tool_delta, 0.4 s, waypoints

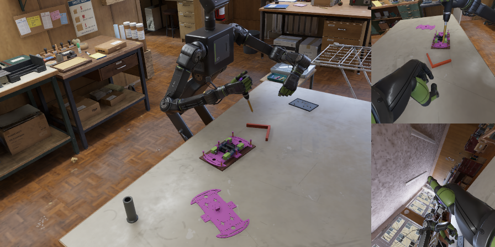R 256 655 1517, 73 -39 56, 56 -12 -82, 0, tips 67 95 80, 22 49 79, 5 46 77, -12 44 76, -29 46 76. L 455 859 1655, -45 87 19, 35 -3 94, 4, tips 17 -33 107, 18 -61 108, 6 -44 74, -10 -40 66, -21 -39 59. Base. Camera 1759, -5 52 85, 100 9 0

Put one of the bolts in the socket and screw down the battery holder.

R494544392500473505500t498501500i500500497m500501496r500500497l500500499 L501506508496452531501t500500500i500500500m500500500r500500500l501500500 B500500500
